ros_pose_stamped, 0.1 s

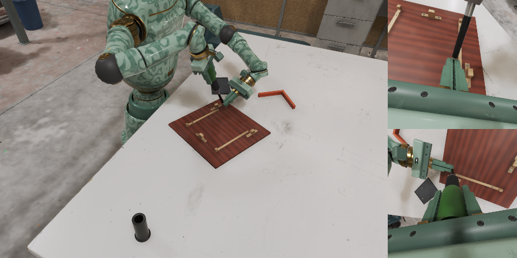R 473 -212 219, 21 35 -91, 3 -93 -36, 36. L 518 -140 58, -43 -73 -53, -86 51 1, 2. Base. Camera 815 -1074 792, -32 66 -68, 90 44 0
right_pose: {position: {x: 0.4726, y: -0.2122, z: 0.2191}, orientation: {x: -0.977, y: 0.004, z: -0.109, w: 0.182}}
right_gripper: {position: 0.0364}
left_pose: {position: {x: 0.5179, y: -0.1405, z: 0.0583}, orientation: {x: 0.436, y: -0.759, z: 0.238, w: 0.421}}
left_gripper: {position: 0.0016}
base: {forward: 0.0000, left: 0.0000, turn_left: 0.000}

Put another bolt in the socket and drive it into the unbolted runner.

right_pose: {position: {x: 0.4742, y: -0.2097, z: 0.2135}, orientation: {x: -0.977, y: 0.004, z: -0.109, w: 0.182}}
right_gripper: {position: 0.0008}
left_pose: {position: {x: 0.5175, y: -0.1412, z: 0.0602}, orientation: {x: 0.435, y: -0.758, z: 0.240, w: 0.423}}
left_gripper: {position: 0.0001}
base: {forward: 0.0000, left: 0.0001, turn_left: 0.000}
